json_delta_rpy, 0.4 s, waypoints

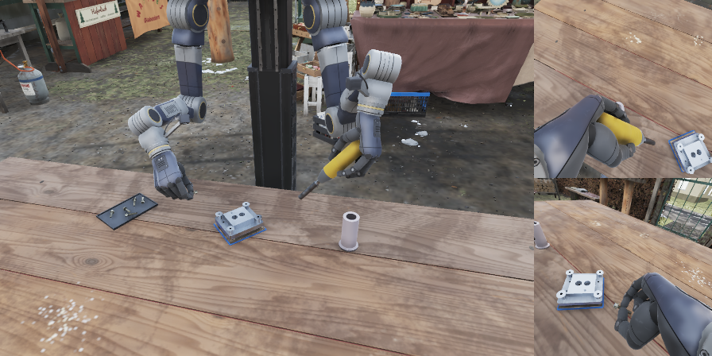R 474 -77 83, -17 41 -90, 92 38 0, 0, tips 18 39 105, 19 54 107, 7 45 63, -10 43 56, -22 42 51. L 440 306 206, 1 -64 -77, -58 -62 52, 28, tips 15 -22 124, 24 -65 125, 6 -64 124, -10 -43 56, -22 -42 51. Base. Camera 1216 359 662, -81 -24 -54, -26 96 -4

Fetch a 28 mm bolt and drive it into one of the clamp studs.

{"right": {"position": {"x": 1.0, "y": 80.2, "z": 1.9}, "rotation": {"roll": 3.7, "pitch": 1.3, "yaw": -1.4}, "thumb": {"thumb_x": 0.3, "thumb_y": 4.4, "thumb_z": -2.4}, "index": {"index_x": 0.7, "index_y": -4.2, "index_z": -2.6}, "middle": {"middle_x": 0.0, "middle_y": 0.1, "middle_z": 0.0}, "ring": {"ring_x": -0.1, "ring_y": 0.2, "ring_z": -0.1}, "little": {"little_x": 0.5, "little_y": -0.4, "little_z": 0.7}}, "left": {"position": {"x": -22.9, "y": -23.2, "z": -31.5}, "rotation": {"roll": -17.5, "pitch": 9.5, "yaw": 16.7}, "grip": 0.14, "thumb": {"thumb_x": 3.1, "thumb_y": -30.0, "thumb_z": -9.3}, "index": {"index_x": -2.4, "index_y": 13.8, "index_z": -4.3}, "middle": {"middle_x": 0.0, "middle_y": 10.0, "middle_z": -4.0}, "ring": {"ring_x": -0.1, "ring_y": -0.2, "ring_z": -0.2}, "little": {"little_x": 0.4, "little_y": 0.0, "little_z": 0.1}}}
